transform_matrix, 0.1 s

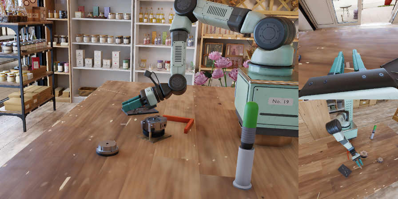R 532 -37 72, 89 17 -41, 21 -98 5, 28. Camera 312 1167 430, 10 -96 -26, -99 -11 3
matrix: 0.396 0.207 0.895 0.532 0.129 -0.977 0.169 -0.037 0.909 0.048 -0.413 0.072; gripper: 0.028

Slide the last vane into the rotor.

matrix: 0.371 0.232 0.899 0.528 0.087 -0.973 0.215 -0.028 0.925 -0.002 -0.381 0.043
